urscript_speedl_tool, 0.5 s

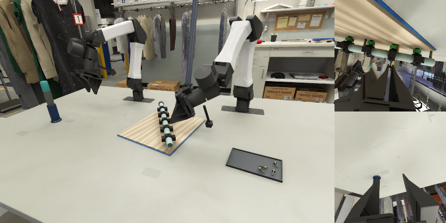R -383 254 859, -26 91 -32, 77 0 -63, 61. L 9 310 606, -90 44 3, -3 0 -100, 8. Camera 381, -2 41 91, 100 4 0

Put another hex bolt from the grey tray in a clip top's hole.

speedl(in_tool([0.000, 0.000, 0.000, 0.00, 0.00, 0.00]), a=5) # right
rq_move(46) # right
speedl(in_tool([0.010, -0.004, 0.006, 0.00, 0.00, 0.00]), a=5) # left
rq_move(255) # left
